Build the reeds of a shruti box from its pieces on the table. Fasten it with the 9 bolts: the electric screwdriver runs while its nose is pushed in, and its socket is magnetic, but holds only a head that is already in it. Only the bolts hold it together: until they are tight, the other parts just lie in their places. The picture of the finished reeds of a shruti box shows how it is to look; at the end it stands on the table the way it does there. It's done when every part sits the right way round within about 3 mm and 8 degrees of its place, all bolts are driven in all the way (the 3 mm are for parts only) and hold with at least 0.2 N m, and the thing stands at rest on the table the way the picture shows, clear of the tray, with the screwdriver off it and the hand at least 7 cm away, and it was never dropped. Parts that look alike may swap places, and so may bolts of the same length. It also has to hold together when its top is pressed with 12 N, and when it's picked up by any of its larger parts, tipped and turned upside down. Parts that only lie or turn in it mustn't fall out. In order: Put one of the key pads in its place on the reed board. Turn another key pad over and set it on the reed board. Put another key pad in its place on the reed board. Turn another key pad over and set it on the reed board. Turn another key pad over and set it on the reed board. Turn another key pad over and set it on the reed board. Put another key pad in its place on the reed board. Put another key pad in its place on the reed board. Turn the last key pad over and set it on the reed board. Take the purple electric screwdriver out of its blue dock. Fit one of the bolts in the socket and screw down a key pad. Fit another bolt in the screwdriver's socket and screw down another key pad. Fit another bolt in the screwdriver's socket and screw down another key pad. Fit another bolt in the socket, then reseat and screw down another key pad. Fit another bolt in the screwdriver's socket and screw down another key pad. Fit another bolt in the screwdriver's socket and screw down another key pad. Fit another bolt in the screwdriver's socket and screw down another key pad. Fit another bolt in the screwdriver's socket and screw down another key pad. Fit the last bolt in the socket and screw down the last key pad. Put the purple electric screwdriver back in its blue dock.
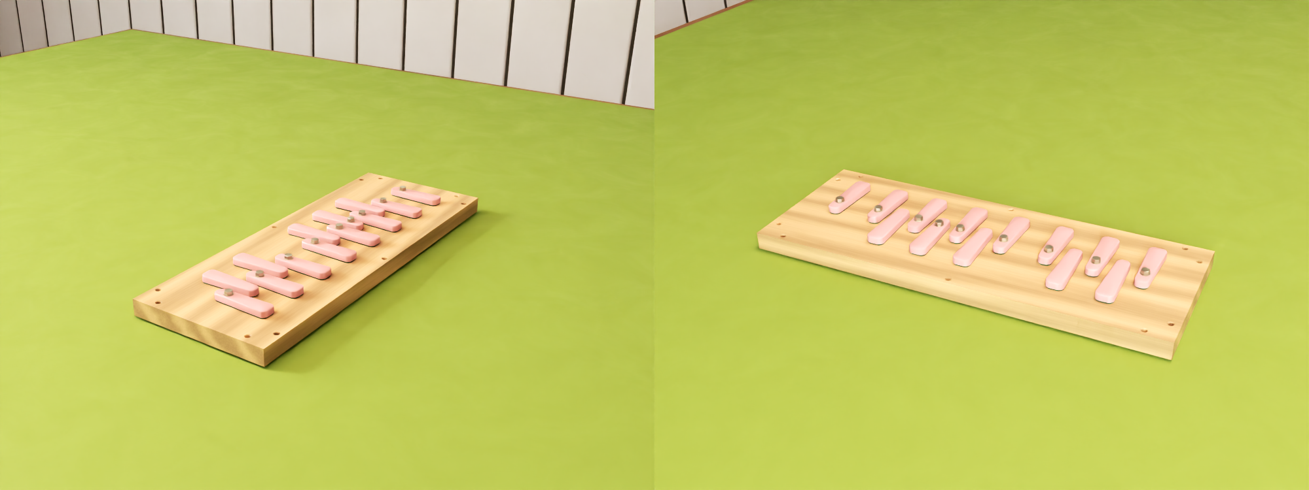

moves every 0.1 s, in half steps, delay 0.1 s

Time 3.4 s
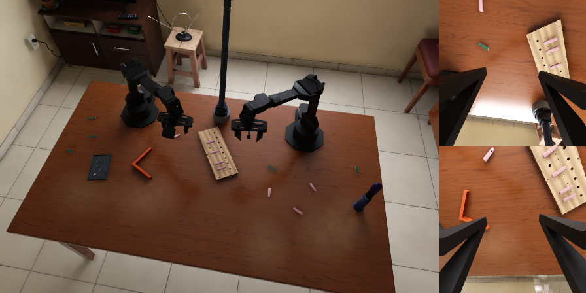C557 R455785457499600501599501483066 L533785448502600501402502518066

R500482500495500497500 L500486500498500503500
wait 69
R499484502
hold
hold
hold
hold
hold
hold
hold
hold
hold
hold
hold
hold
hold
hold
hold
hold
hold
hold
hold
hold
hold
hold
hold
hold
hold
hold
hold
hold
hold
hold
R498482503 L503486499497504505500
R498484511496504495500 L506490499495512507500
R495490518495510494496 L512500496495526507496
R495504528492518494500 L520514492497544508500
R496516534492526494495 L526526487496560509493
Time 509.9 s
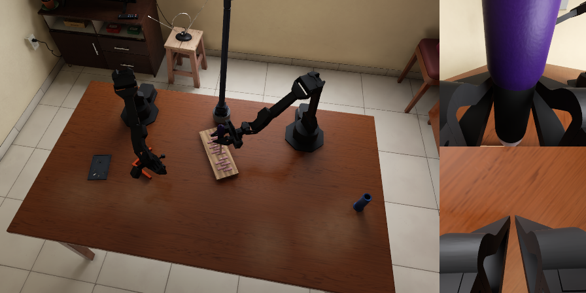C557 R429834430535593487562467429006 L493790454406496467467505594029

R351476490482478522503
R350478496485478521500
R348478502487478523500
R347478511490478522500
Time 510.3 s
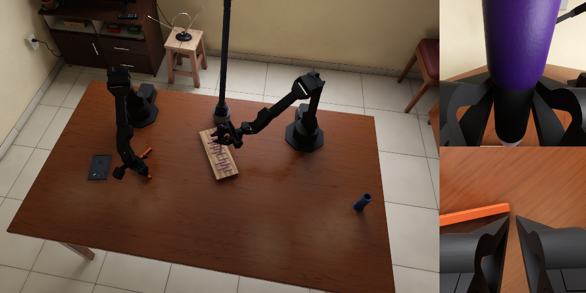C557 R406834429526595485574471440008 L493790454406496467467505594029

R347476518491478523500
R348476527493476524500
R351476533494476523505
R356476544497476522500
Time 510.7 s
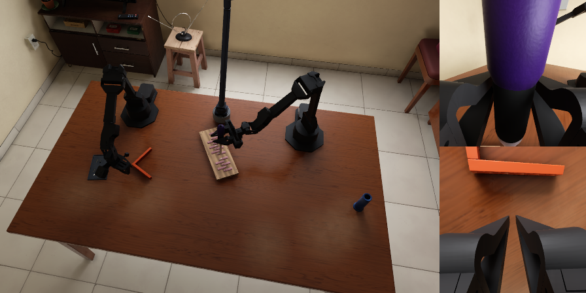C557 R382834432516598487585479452008 L493790454406496467467505594029

R357478552499476523500
R362476560501476523500
R364476567502476521500
R370476573504476519500
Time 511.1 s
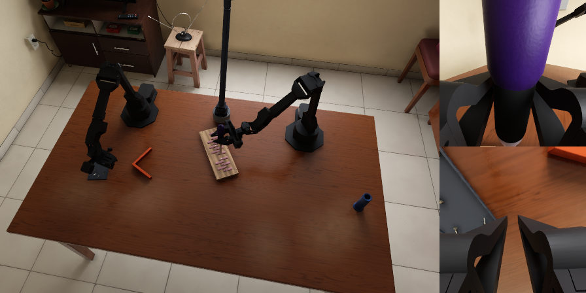C557 R360834441506599490593491465013 L493790454406496467467505594029

R376480578506476519500
R397502568507482515503
R430534549506486509500
R461550529
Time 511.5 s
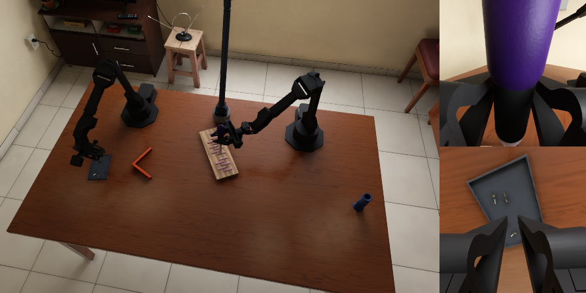C557 R342835453499600496597500477016 L493790454406496467467505594029

R484554513502496504496
R494540505
R497524501
hold
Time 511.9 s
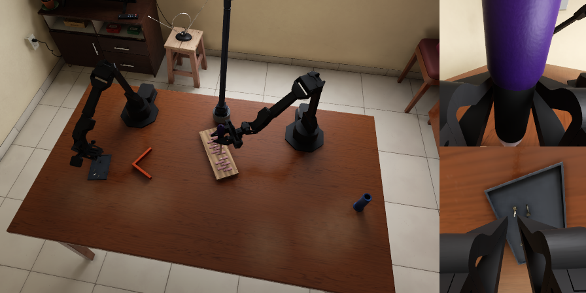C557 R339843455498600498598502479012 L493790454406496467467505594029

hold
R499498497
hold
hold
hold
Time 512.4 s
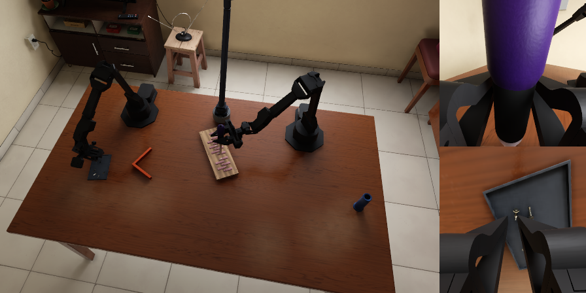C557 R339844455498600498598502479012 L493789454406496467467505594029

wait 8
R501500498
R503504499
R503508499
R506508499
R504506498
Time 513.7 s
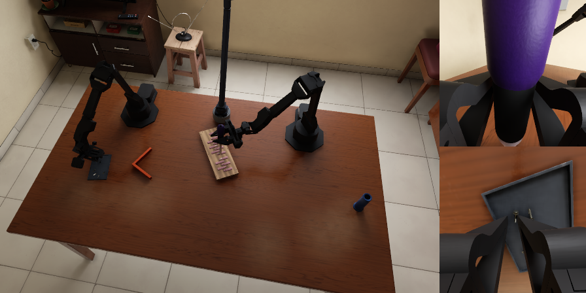C557 R339846456498600498598502479012 L493789454406496467467505594029

R504504498
R503504495
R503504495
hold
hold
R503506495
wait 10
R503504495498500499496
hold
R503504495498500499496
hold
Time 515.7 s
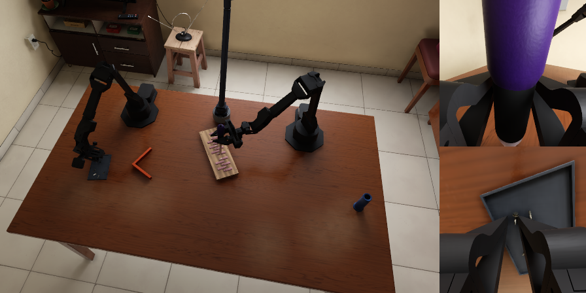C557 R339846456498600498598502479011 L493789454406495467467505594029

R499504497499498502497
hold
R499506497499498502497
hold
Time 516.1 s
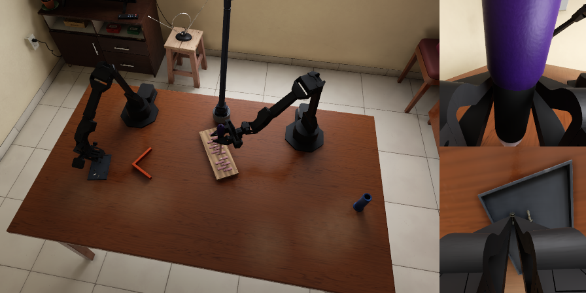C557 R340846456498600497598502479002 L493789454406495467467505594029

hold
R500506500500500500504
hold
hold
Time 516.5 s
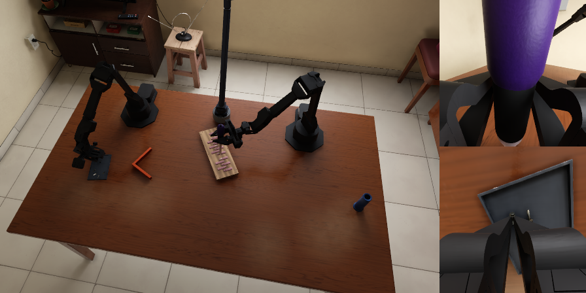C557 R340846455498600497598502479002 L493789454406495467467505594029

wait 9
R499502497
R497476491496500502500 L487454501495500514500
R496446481492500504500 L473458496494500515500
R506416473490504500500 L449450489492502522500
R522394461487510498500 L431446484491502528500
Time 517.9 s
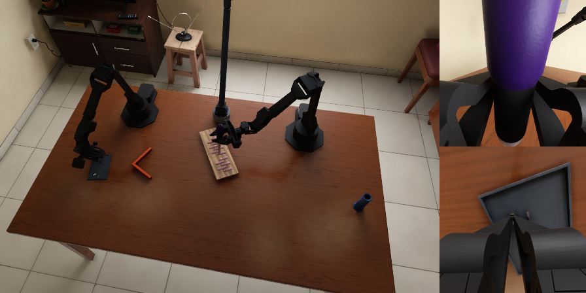C557 R340843455498600498598501478002 L490788453406492467467505594029

R558414448489520488500 L417434479488502535500
R593452435494530477500 L410430479488502543500
R620478427499536470500 L410432482487502544500
R633490426501538467500 L415436485485502546500
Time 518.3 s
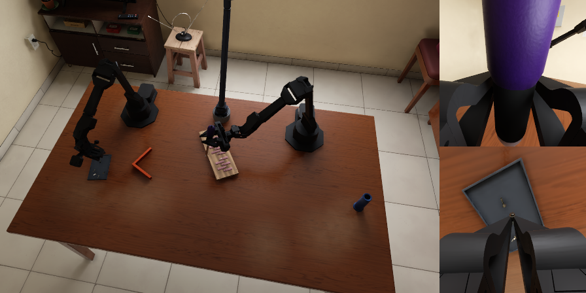C557 R351835448508600496592491463002 L477784449408476469467505594029

R641494432505540465500 L421440487485502546500
R645490437507538466500 L427444489485502546500
R649486445509538465500 L436450490487502544500
R654482453514536466500 L447456493487500544500
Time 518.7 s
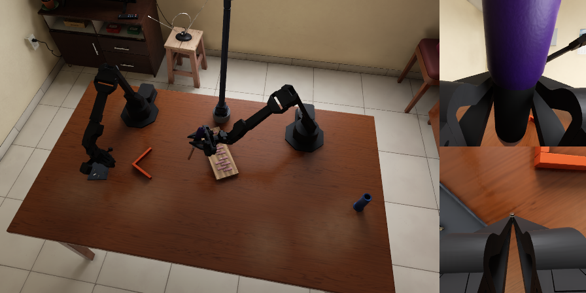C557 R374836440526596498578477442002 L465781446414457471466504594029

R654478460517534465500 L460460494489500541500
R652476466520534468500 L470464498489502536500
R652472473523532467500 L480464501491502530500
R653470482526532469500 L489464502492502526500
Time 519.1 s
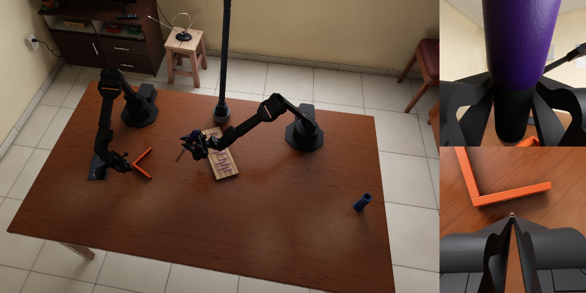C557 R397835436543590503560474424002 L459782444422444473466503594029

R654466487529530469500
R655464493532528471500 L499460504
R654464499534524472500 L501458506495500514500
R646462503534522472500
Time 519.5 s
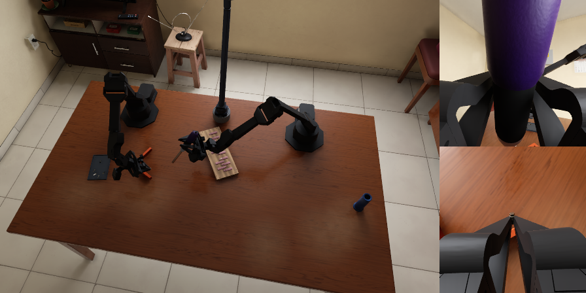C557 R421832436557581511542482411002 L458783444424440474466503594029

R628462505530518477500
R606460505525514481500
R577454502515508486500
R553446497502504489500
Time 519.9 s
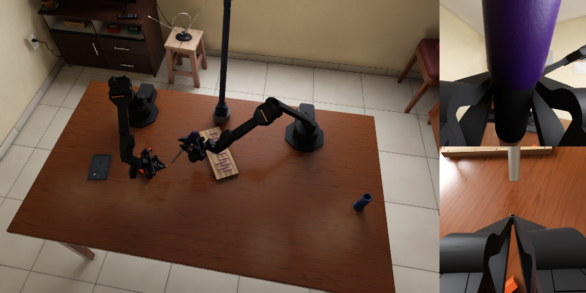C557 R438829438566573519532495406002 L458783444424440474466503594029

R532448495
R521452495
R515454493
hold
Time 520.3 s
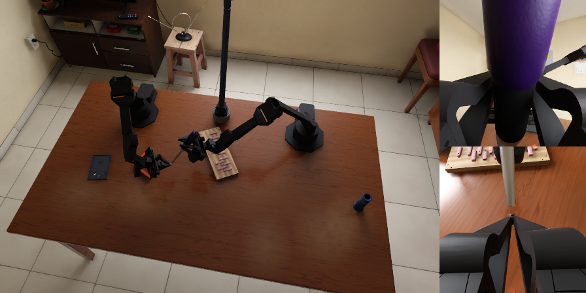C557 R441827439567571520531497405002 L458783444424440474466503594029

hold
hold
R510462492
hold
L505454506
L507450505
L509448504
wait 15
R509464494
R509464497
R513462499
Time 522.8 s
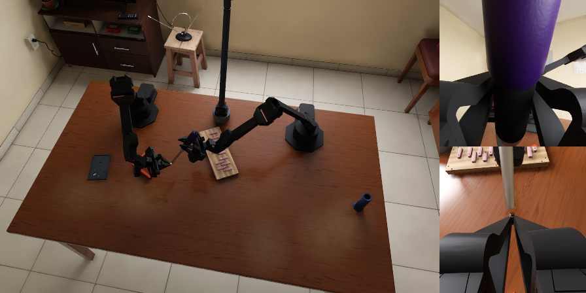C557 R441826438567571520531496405002 L458783444424440474466503594029

R515464503
R515466506
hold
R512470504
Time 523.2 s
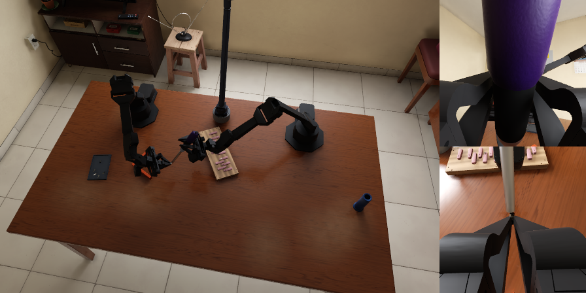C557 R442825439568571519532495405002 L458783444424440474466503594029

R510468500
R511464498
R512460496
R514458497
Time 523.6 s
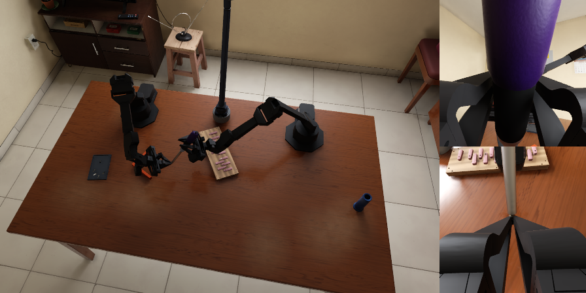C557 R442825439568571519531496405002 L458783444424440474466503594029

R515456496
hold
hold
hold
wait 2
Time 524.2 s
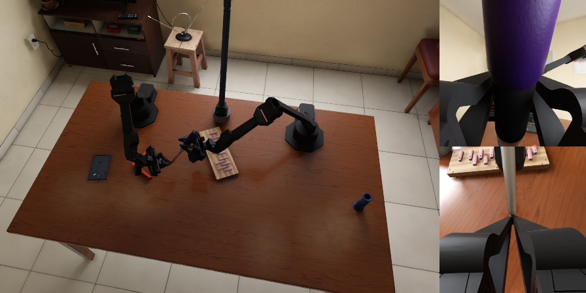C557 R442825439567571519531497405002 L458783444424440474466503594029

hold
hold
hold
hold
hold
hold
hold
hold
hold
R518460495
R519462496
R521464498
hold
L508450503
R520464499
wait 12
R520466502
R521466505
R523466506
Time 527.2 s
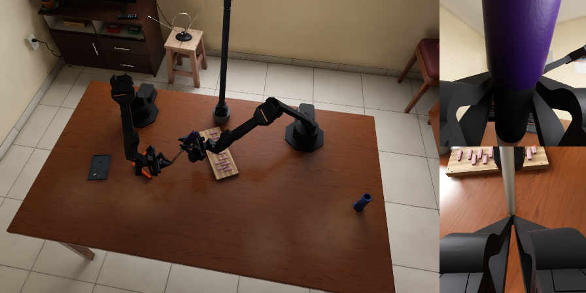C557 R443825439567572519531496405002 L458782444425440474466503594029

R522468508
hold
hold
hold
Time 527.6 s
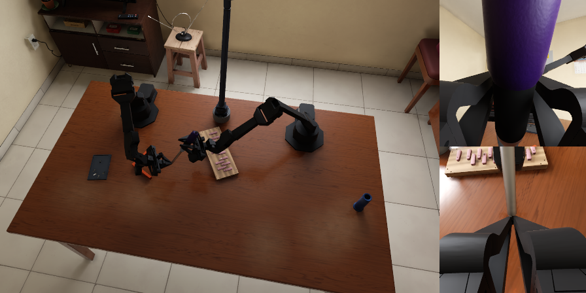C557 R443825439567572518530496405002 L458782444425440474466503594029

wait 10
R522466508 L507452505
R526462508 L505456503
R530456509493496493500 L505462503497500508500
R536450511492496490500 L503472502498500506500
R544442511 L501480503501500503500
R548440511492494487500 L499484502
R553438512 L498488503500500500500
R553440512 L498488503
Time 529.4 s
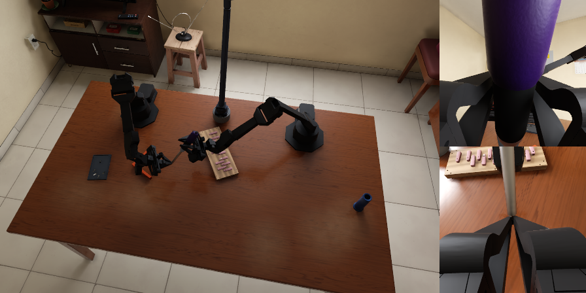C557 R443824439568571518529496404002 L458783444425440474465503594029

hold
hold
hold
hold
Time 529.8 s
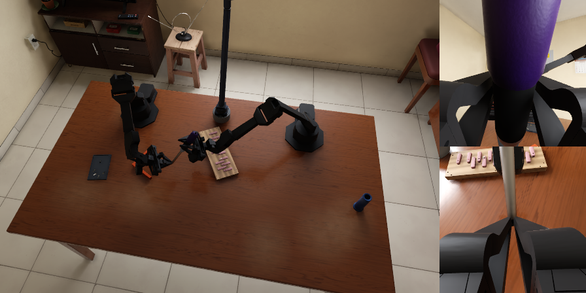C557 R444824439568571518529496404002 L457783443424440474465503594029

hold
hold
hold
hold
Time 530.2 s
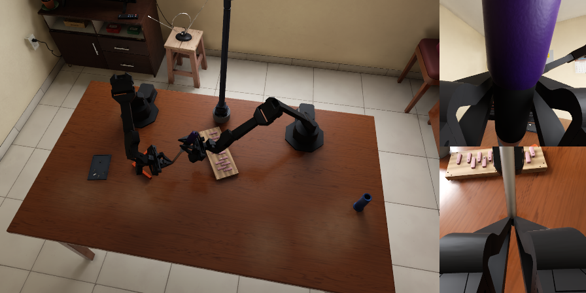C557 R444824439568571518529496404002 L457783444424440474465503594029

hold
hold
R544444511 L499484504
R536450508488494492500 L502476504498502503500
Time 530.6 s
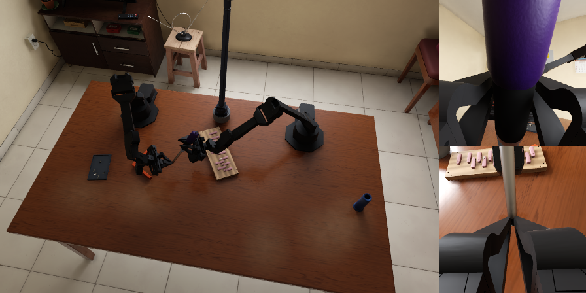C557 R444824439568571518529496404002 L457783444424440474465503594029

R527456504489496495500 L504466505497502508500
R514462500489496498500 L505456506496502509500
R508466498491498499500 L507450507496500512500
R507466497 L507448507
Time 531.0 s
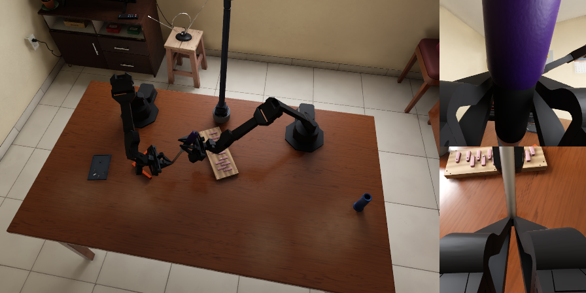C557 R444824439568572518529496405002 L458783444424440474465503594029

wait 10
R507468497
hold
R507468497492498497514
R507468497492498497511
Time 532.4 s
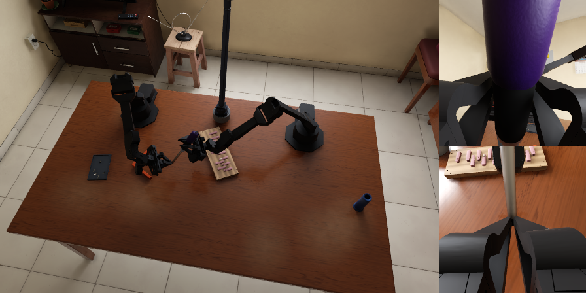C557 R443824439567572518530496405007 L458783444425440474465503594029

hold
hold
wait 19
R499484494494500498500 L513438506
R490506493497500498503 L523424506496500512500
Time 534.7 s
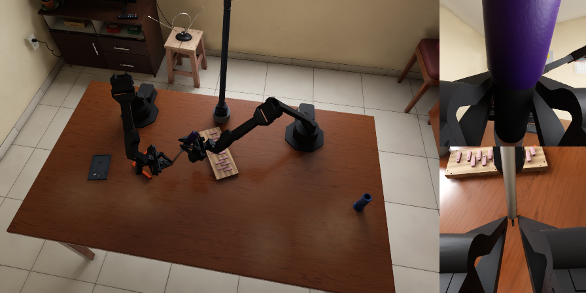C557 R443824439567572518530496405013 L458782444425440474465503594029

R497516483497498501500 L534416499498498506500
R515522471498498503494 L546408490500496500500
R549514461497494505500 L559410478504492491500
R587502455493490507495 L571424467506488480500
